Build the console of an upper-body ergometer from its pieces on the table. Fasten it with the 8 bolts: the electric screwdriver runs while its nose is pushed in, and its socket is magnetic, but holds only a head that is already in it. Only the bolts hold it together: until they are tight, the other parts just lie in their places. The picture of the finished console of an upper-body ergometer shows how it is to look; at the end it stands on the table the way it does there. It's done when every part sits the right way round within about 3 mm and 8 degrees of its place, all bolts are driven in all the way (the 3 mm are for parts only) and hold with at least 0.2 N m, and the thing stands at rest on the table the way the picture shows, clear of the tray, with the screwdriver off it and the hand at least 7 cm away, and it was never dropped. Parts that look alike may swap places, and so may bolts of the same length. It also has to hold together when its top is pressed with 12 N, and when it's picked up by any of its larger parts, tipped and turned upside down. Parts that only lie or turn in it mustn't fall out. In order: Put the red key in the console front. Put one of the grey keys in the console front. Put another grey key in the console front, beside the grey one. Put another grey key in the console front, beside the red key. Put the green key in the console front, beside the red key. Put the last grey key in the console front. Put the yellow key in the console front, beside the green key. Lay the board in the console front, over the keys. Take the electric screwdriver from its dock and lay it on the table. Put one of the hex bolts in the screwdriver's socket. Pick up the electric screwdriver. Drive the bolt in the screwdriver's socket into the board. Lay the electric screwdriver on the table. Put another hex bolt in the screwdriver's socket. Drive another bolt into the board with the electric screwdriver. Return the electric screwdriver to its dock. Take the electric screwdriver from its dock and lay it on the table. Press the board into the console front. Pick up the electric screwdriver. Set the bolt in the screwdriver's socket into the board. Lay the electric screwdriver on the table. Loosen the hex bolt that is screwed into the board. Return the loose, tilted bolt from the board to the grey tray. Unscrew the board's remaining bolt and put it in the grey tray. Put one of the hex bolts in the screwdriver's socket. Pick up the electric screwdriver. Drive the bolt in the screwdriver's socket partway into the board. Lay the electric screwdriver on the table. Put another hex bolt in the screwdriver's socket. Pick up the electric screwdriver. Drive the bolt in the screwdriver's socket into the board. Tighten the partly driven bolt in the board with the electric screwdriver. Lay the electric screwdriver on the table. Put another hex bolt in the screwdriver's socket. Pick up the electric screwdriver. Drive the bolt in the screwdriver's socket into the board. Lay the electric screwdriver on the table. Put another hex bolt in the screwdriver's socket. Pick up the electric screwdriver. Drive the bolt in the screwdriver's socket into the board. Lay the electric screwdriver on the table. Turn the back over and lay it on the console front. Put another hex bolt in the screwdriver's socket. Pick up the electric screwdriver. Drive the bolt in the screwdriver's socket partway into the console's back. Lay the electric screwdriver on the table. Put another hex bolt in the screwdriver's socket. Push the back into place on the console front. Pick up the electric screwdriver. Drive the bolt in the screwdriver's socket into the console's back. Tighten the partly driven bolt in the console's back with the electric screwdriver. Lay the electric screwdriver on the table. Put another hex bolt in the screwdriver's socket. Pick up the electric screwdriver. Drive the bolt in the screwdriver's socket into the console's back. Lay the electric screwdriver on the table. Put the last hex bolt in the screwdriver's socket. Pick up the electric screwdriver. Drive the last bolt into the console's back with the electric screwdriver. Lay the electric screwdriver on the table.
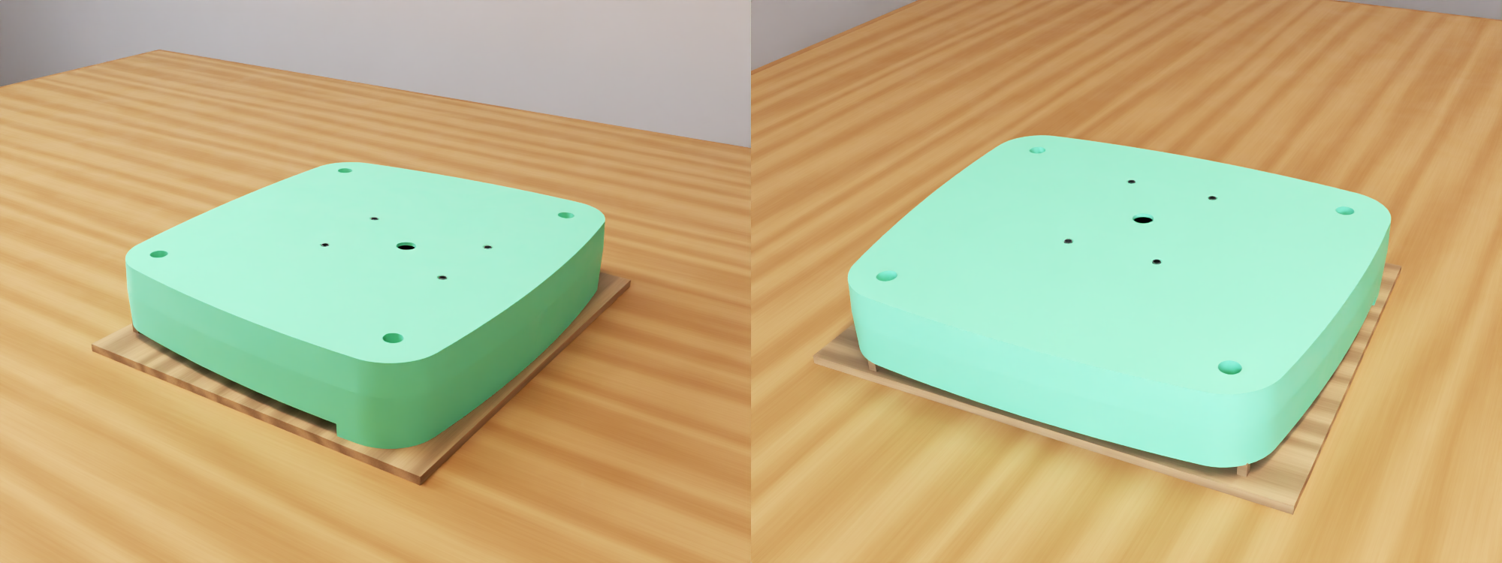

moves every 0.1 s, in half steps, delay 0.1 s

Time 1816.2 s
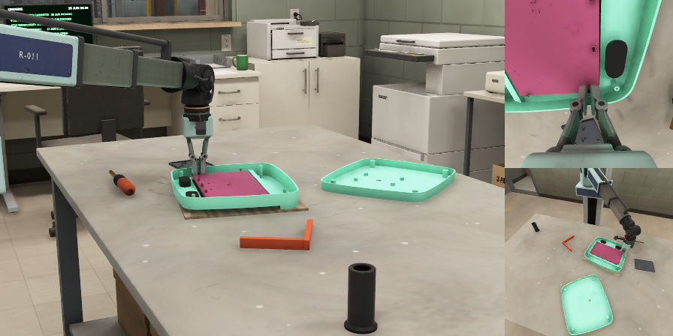C513 R465609696499600499405499470005e451546676

R500502500498400501500
R500502500498400501500
R499502498497400499500
R499502498497400499500
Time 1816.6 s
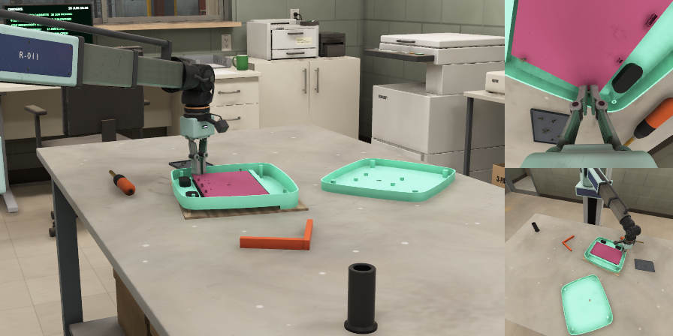C513 R465609697499600499432499427005e451546676

R499504498498418501500
R499504498498450501500
R499504498498478501500
hold
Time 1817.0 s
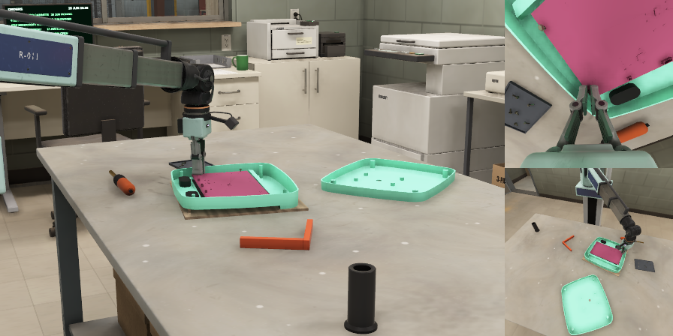C513 R465609697501600499477499403005e451546676

hold
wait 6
R499504498500502500514
R499504498500502500503
hold
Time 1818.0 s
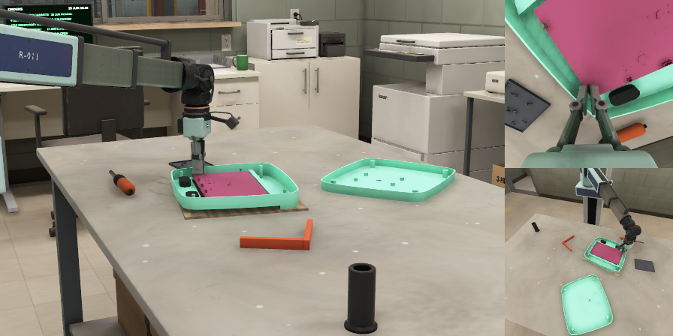C513 R465609697501600499478499402005e451546676

hold
hold
R498502501
R500500500
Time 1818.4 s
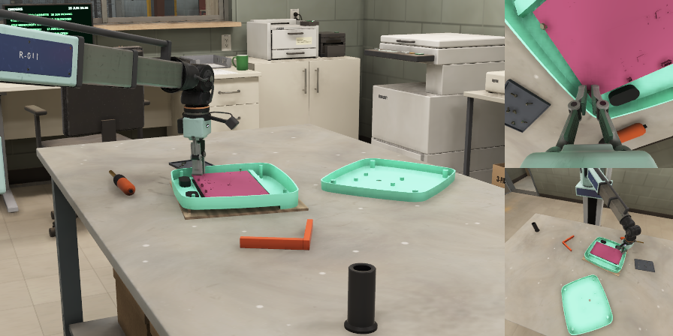C513 R465609697501600499478499402008e451546676

R500500500500528500500
R500498500500566500500
R500498500500598500500
R501500502502612499500
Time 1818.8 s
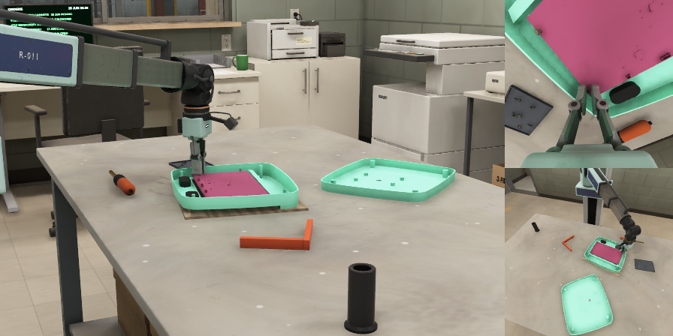C513 R465609697501600498470499405008e451546676

R500500500502616499500
R500500500502616499500
R500500500502616499500
R500500500502616499500
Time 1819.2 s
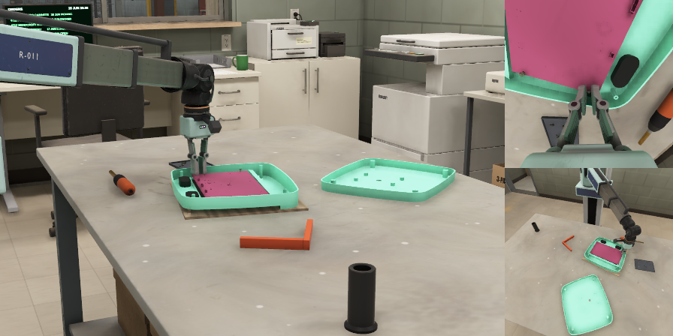C513 R465609696499600498413498450008e451546676

R500500500502616499500
R500500500502616499500
R500500500502618499500
R500500500502616499500
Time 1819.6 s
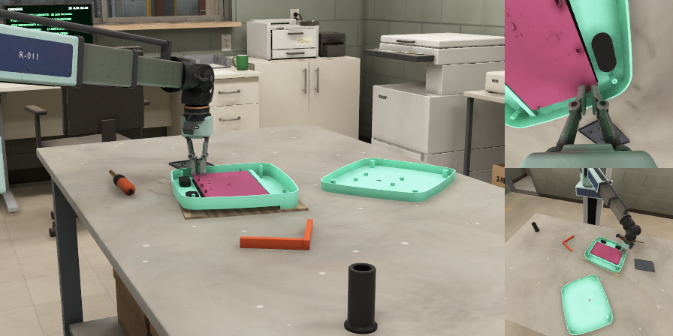C513 R464609695498600499401499517008e451546676

R501502502500590500500
hold
R500502500500520500500
R500502500500504500492
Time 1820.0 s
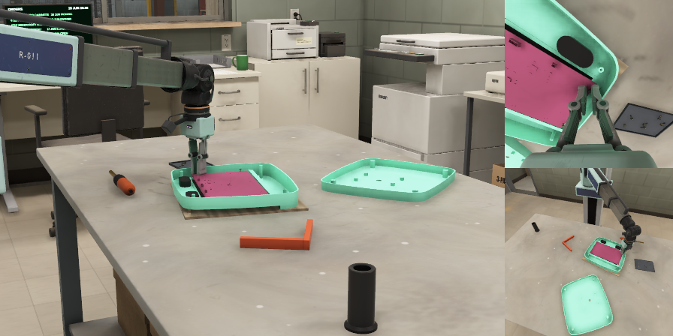C513 R464609695498600500425499566008e451546676

hold
hold
hold
hold
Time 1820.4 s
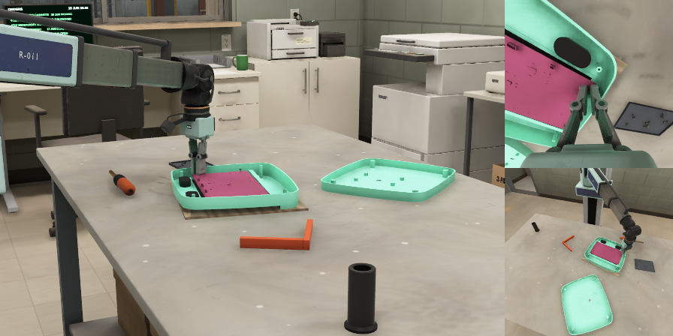C513 R464609695498600500427498568005e451546676

hold
hold
hold
hold
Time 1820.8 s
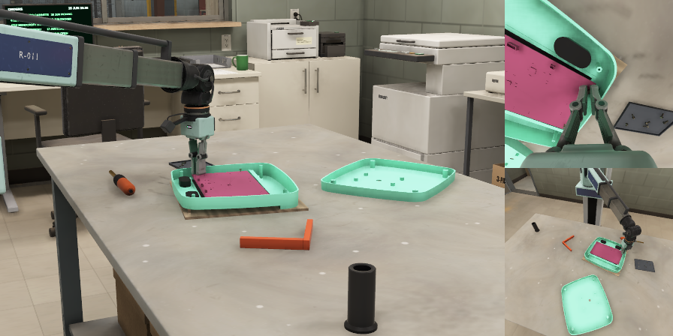C513 R464609695498600500426498568005e451546676

R502502499500476500500
R502502499500444500500
R500502500498418501500
R500502500498404501500
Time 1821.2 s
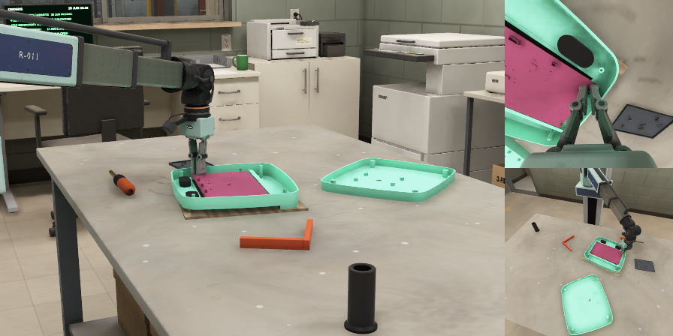C513 R464609695498600500422498562005e451546676

R500502500498400501500
R501502497498398501500
R501502497498400501500
R501502497498400501500
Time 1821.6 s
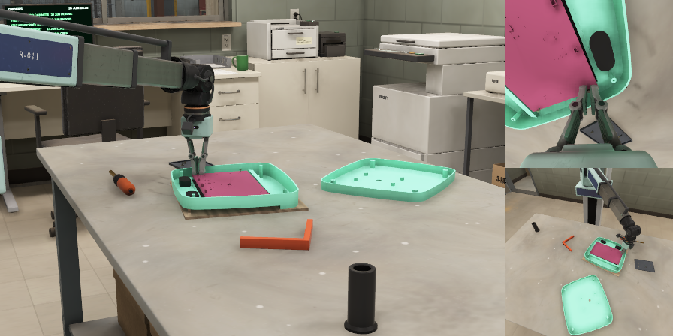C513 R464609695498600499400498504005e451546676

R501502497498400501500
R501502497497400499500
R501502497497400499500
R501502497497400499500
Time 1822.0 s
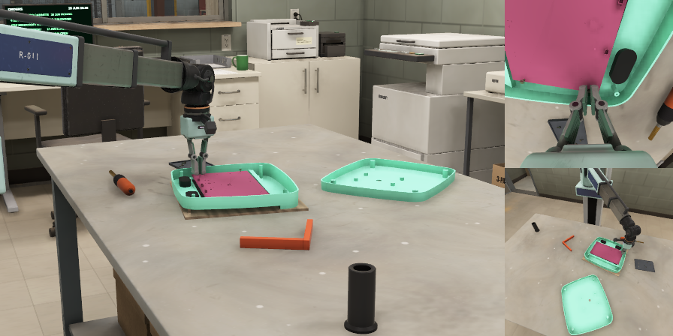C513 R465609696499600499411498454005e451546676

R501502497496400500500
R499502498497400499500
R499502498497424499500
R499502498497456499500
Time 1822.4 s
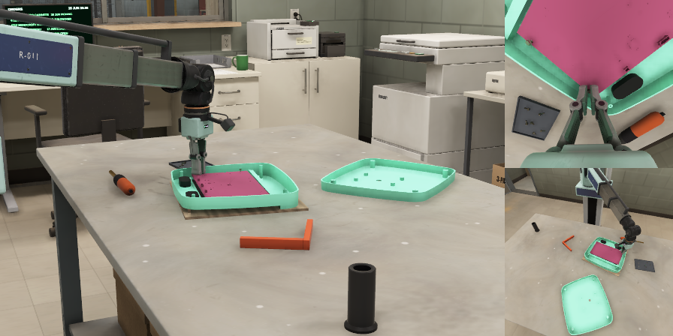C513 R465609697500600499453499412005e451546676

hold
hold
hold
R501502497500500500500
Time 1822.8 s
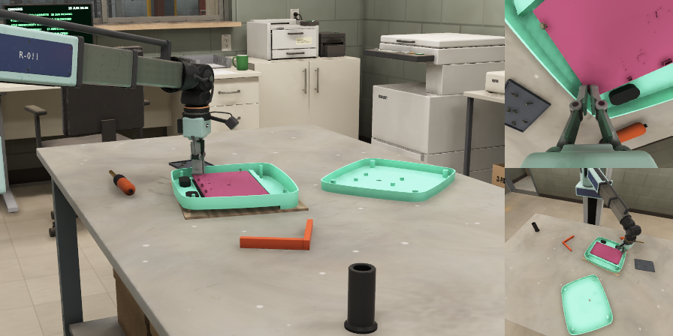C513 R464609697501600498478499402005e451546676

hold
hold
hold
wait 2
R499502498498502501514
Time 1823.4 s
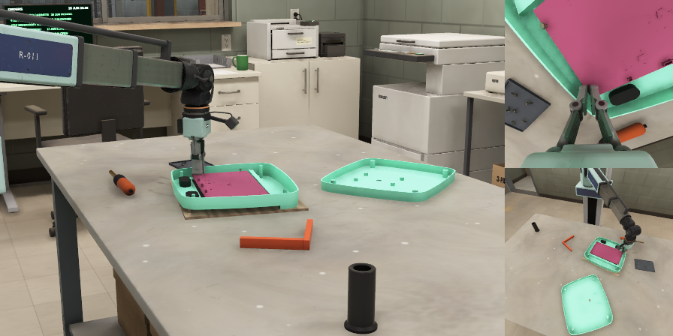C513 R464609697501600499478499402005e451546676

R499502498498502501503
hold
hold
R501502502500500500500
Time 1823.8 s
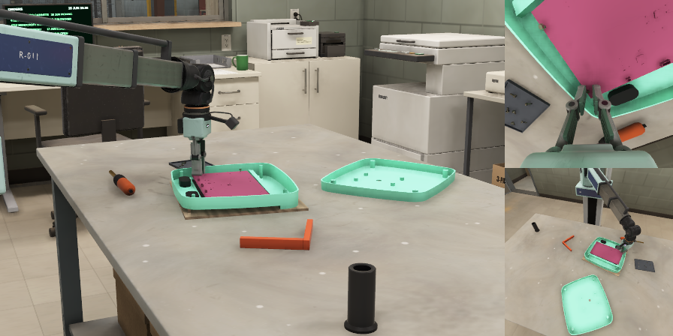C513 R465609697500600498478498403012e451546676

R500500500
R500498500500506500500
R500498500500538500500
R500498500502576499500
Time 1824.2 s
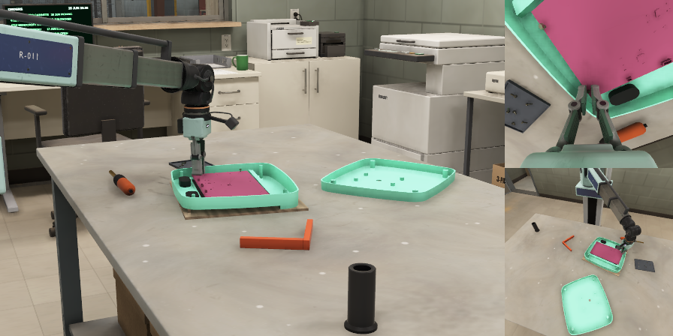C513 R465609697500600498476498403008e451546676

R500498500502604499500
R501500502502614499500
R501500502502616499500
R500500500502616499500
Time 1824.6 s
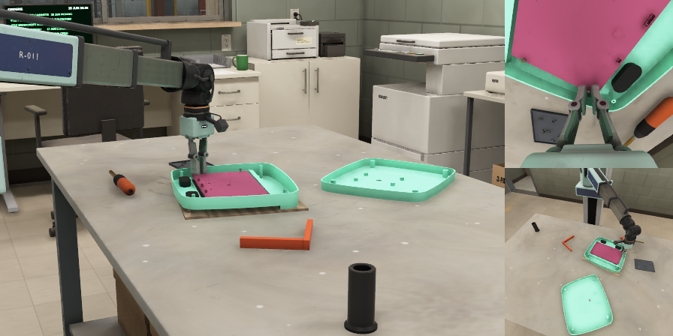C513 R465609696499600498426498433008e451546676

R500500500502616499500
R500500500500616500500
R500500500500616500500
R500500500500616500500
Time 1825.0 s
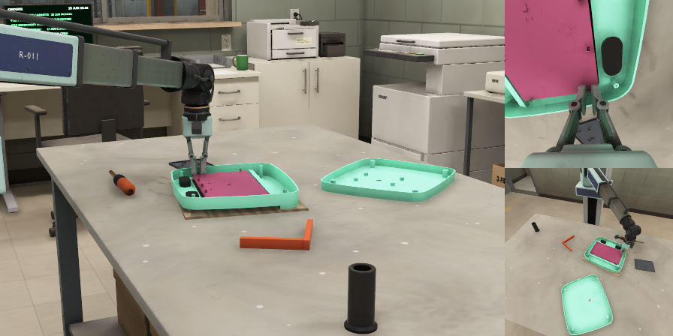C513 R465609695498600499400498496008e451546676

R500500500502616499500
R500500500502610499500
R500502500502578499500
R500502500500542500500
